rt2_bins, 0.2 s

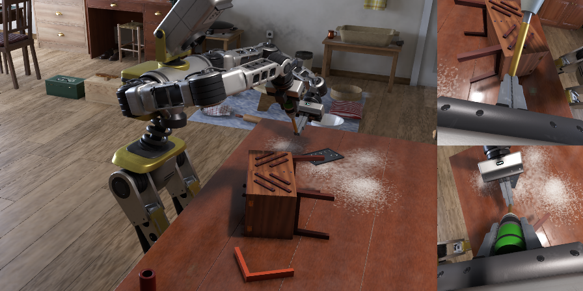R 402 140 311, 0 58 -81, 100 0 0, 37. L 403 234 190, 0 -82 -57, -100 0 0, 0. Base. Camera 987 -1352 885, -45 79 -41, 86 50 2

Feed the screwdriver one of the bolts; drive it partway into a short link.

0 129 126 128 128 128 128 255 128 128 128 128 128 128 255 128 128 128
